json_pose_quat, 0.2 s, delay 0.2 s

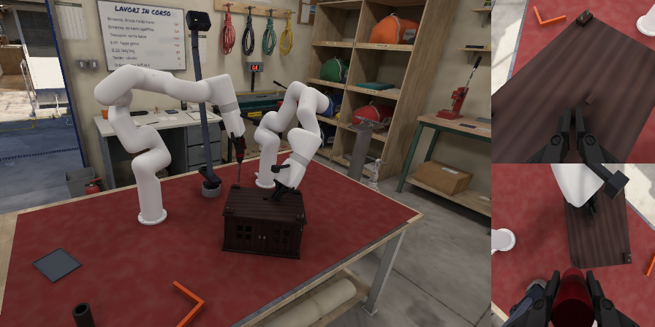R 274 -5 371, 23 23 -95, 70 -72 0, 36. L 436 78 204, 0 -60 -80, -100 0 0, 8. Camera 1110 -556 762, -74 52 -42, 55 83 5
{"right": {"position": [0.274, -0.005, 0.371], "rotation": [0.062, -0.914, -0.372, -0.150], "gripper": 0.036}, "left": {"position": [0.436, 0.078, 0.204], "rotation": [0.220, 0.671, -0.672, 0.223], "gripper": 0.008}}

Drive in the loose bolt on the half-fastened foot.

{"right": {"position": [0.260, -0.022, 0.377], "rotation": [0.061, -0.915, -0.372, -0.146], "gripper": 0.027}, "left": {"position": [0.434, 0.078, 0.192], "rotation": [0.218, 0.673, -0.672, 0.221], "gripper": 0.009}}
